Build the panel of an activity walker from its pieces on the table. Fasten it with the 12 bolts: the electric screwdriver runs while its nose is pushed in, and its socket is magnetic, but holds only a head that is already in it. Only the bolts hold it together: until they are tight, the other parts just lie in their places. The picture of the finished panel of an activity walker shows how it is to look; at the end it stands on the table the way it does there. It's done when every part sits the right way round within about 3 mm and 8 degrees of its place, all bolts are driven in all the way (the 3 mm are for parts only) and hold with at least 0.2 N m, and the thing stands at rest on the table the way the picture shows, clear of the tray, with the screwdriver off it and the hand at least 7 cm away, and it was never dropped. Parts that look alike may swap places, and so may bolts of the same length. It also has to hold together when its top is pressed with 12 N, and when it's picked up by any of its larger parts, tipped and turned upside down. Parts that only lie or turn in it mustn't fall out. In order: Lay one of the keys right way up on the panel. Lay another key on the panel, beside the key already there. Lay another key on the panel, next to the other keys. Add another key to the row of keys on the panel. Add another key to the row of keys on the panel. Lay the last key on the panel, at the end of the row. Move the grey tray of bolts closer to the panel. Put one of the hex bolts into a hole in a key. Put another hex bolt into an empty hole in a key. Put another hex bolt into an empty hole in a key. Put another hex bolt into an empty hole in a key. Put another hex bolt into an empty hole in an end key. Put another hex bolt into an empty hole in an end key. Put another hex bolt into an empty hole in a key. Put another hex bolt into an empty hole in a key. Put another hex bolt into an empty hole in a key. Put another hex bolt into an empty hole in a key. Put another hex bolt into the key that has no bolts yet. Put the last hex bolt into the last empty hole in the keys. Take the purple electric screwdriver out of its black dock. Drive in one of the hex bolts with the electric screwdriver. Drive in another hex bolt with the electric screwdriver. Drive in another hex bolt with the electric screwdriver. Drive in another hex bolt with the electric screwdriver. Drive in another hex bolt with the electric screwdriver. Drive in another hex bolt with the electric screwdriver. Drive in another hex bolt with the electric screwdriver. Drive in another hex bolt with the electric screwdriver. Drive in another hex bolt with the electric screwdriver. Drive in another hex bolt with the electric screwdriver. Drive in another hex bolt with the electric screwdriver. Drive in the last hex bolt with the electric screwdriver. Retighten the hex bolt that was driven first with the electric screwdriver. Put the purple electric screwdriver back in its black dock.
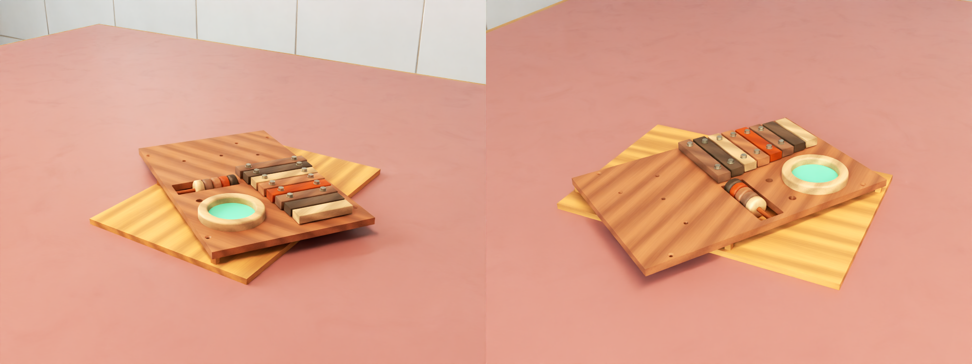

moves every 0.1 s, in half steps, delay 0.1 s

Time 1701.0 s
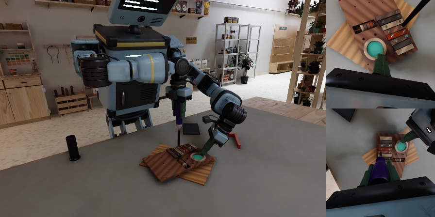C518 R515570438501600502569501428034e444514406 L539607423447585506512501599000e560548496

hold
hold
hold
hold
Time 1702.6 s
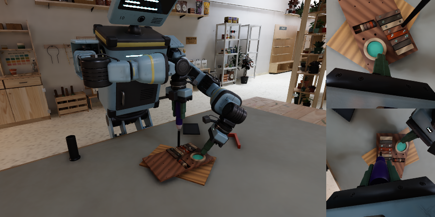C518 R515571438501600502569501428034e444515406 L539607423447585506512501599000e560548496

R502508499
hold
hold
R500508497
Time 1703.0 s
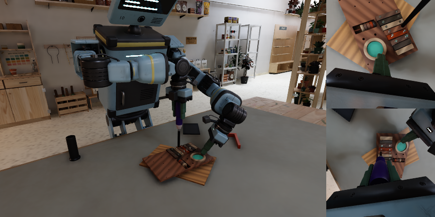C518 R515571438501600502569501428034e444515406 L539607423447585506512501599000e560548496

hold
R500508500
hold
R502508499
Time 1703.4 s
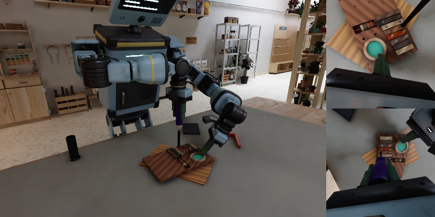C518 R515571438501600502569501428034e444515406 L539607423447585506512501599000e560548496

R502508499
hold
hold
R502508499
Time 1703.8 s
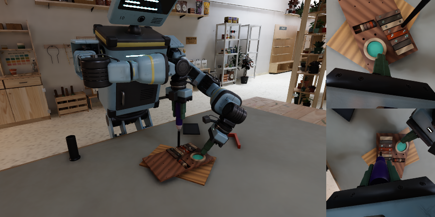C518 R515571438501600502569501428034e444515406 L539607423447585506512501599000e560548496

hold
hold
hold
R500510497
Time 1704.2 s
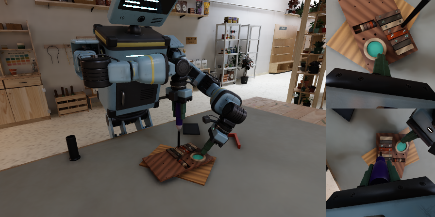C518 R515571438501600502569501428034e444515406 L539607423447585506512501599000e560548496

hold
hold
hold
R500508500
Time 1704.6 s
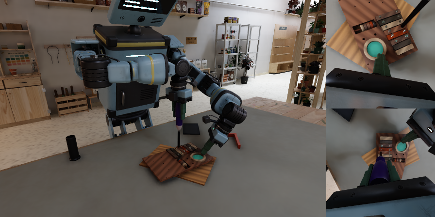C518 R515571438501600502569501428034e444515406 L539607423447585506512501599000e560548496

hold
hold
hold
hold
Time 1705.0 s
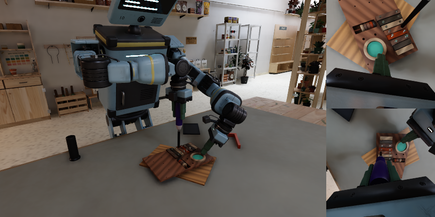C518 R515571438501600502569500428034e444515406 L539607423447585506512501599000e560548496

hold
R502510499
hold
hold
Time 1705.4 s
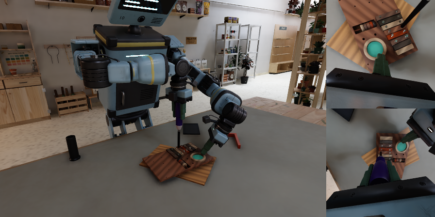C518 R515572438501600502569501428034e444515406 L539607423447585506512501599000e560548496

hold
hold
hold
R502510499502502499500
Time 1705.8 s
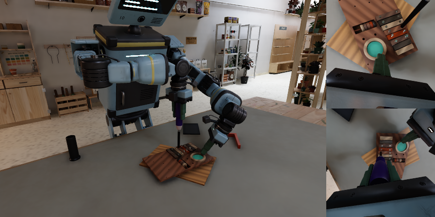C518 R515572438501600502570501428034e444515406 L539607423447585506512501599000e560548496

hold
hold
hold
hold
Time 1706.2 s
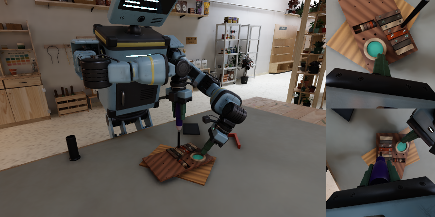C518 R515572438501600502569501428034e444515406 L539607423447585506512501599000e560548496

hold
hold
R500506500
R500502500
